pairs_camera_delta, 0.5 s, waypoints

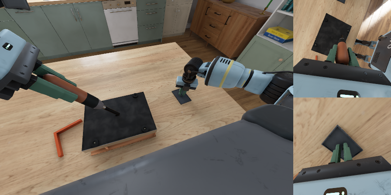R 226 -26 683, 0 59 81, 98 16 -12, 11. L -177 -15 244, 43 42 80, 45 67 -59, 32. Base. Head -18 53. Camera 551, 0 -60 -80

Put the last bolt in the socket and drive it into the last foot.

R: position x=+0 y=+4 z=+2 | L: position x=+1 y=+0 z=+0 rotation rx=+0.1 ry=+0.1 rz=-0.1 grip=-32 | base forward=+0 left=+0 turn_left=+0.0 | head pan=+0.2 tilt=+0.0
